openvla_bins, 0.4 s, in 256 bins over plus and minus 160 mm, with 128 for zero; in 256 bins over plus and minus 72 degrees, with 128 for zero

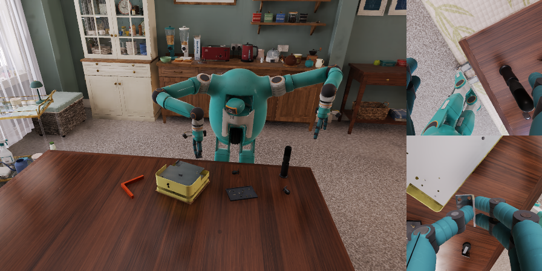R -27 98 1494, 2 89 45, -27 -43 86, 0, tips 0 -8 145, 12 7 146, -12 7 147. L 640 -22 1477, -1 89 46, -58 37 -73, 126, tips 0 75 145, 12 -74 147, -12 -74 147. Base. Camera 922, 1 -89 -46

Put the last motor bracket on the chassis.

131 135 116 129 172 149 0 128 128 128 128 128 128 128 128 128 128 128 128 128 128 128 255 128 128 128 128 128 128 128 128 128 128 128 128
